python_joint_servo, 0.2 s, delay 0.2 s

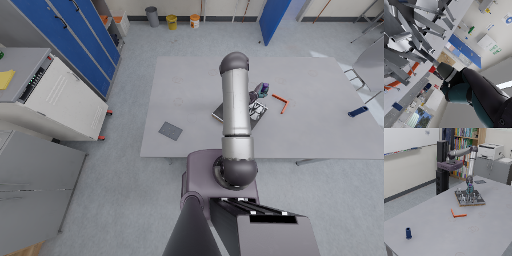R joints -2 70 -27 96 47 -54 -87, 575 -355 174, -2 -100 -7, 99 -1 -12, 0, tips 35 64 103, 20 37 69, 6 35 69, -9 31 65, -22 30 62. Torso joints 743. Base. Camera 3 154 846, 41 1 -91, 1 -100 0
arm.servo_j([-0.027, 1.217, -0.475, 1.673, 0.823, -0.934, -1.519])
arm.gripper.move(0.000)
arm.move_thumb(0.035, 0.064, 0.103)
arm.move_index(0.020, 0.037, 0.069)
arm.move_middle(0.006, 0.035, 0.069)
arm.move_ring(-0.009, 0.031, 0.065)
arm.move_little(-0.022, 0.030, 0.062)
torso.move(0.743)
base.move(0.000, 0.000, 0.000)

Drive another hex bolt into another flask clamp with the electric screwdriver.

arm.servo_j([-0.027, 1.215, -0.476, 1.672, 0.824, -0.932, -1.520])
arm.move_thumb(0.034, 0.066, 0.101)
arm.move_index(0.020, 0.045, 0.057)
arm.move_middle(0.006, 0.043, 0.058)
arm.move_ring(-0.011, 0.041, 0.055)
arm.move_little(-0.021, 0.039, 0.049)
